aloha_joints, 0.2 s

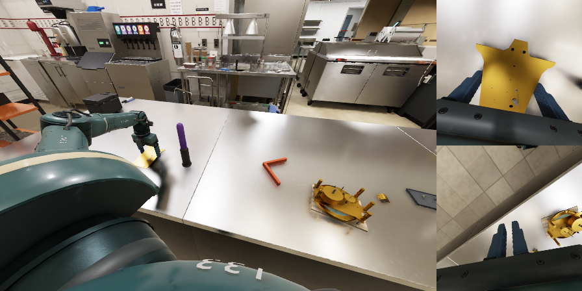R joints 108 65 -93 101 -80 102 -143, 439 -340 265, 0 0 -100, 0 100 0, 11. L joints 64 81 -88 52 -78 68 -10, 338 698 17, 0 1 -100, 36 -93 -1, 90. Torso joints 346. Base. Head 38 38. Camera 98 54 527, 62 48 -62, 62 -79 0
[1.110, 1.420, -1.540, 0.910, -1.361, 1.195, -0.182, 0.82, 1.889, 1.129, -1.620, 1.756, -1.389, 1.782, -2.500, 0.10, 0.346, 0.000, 0.000, 0.000, 0.663, 0.663]

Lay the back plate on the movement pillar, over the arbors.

[1.152, 1.468, -1.515, 0.980, -1.406, 1.250, -0.146, 0.73, 1.889, 1.130, -1.620, 1.757, -1.389, 1.781, -2.500, 0.10, 0.347, 0.000, 0.000, 0.000, 0.662, 0.663]
